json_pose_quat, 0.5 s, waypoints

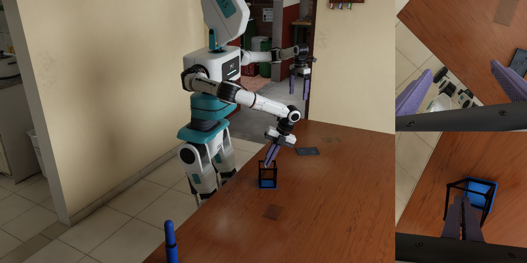R 449 -274 866, -35 -20 -92, 83 39 -40, 4. L 411 321 1000, 0 0 -100, 81 -59 0, 110. Base. Camera 956 -1672 1700, -48 78 -41, 86 51 -5
{"right": {"position": [0.449, -0.274, 0.866], "rotation": [0.094, -0.523, -0.828, 0.181], "gripper": 0.004}, "left": {"position": [0.411, 0.321, 1.000], "rotation": [0.001, -0.893, -0.451, -0.001], "gripper": 0.110}, "base": [0.000, 0.000, 0.000]}

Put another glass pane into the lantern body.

{"right": {"position": [0.440, -0.278, 0.872], "rotation": [0.109, -0.519, -0.822, 0.208], "gripper": 0.034}, "left": {"position": [0.411, 0.321, 1.001]}}
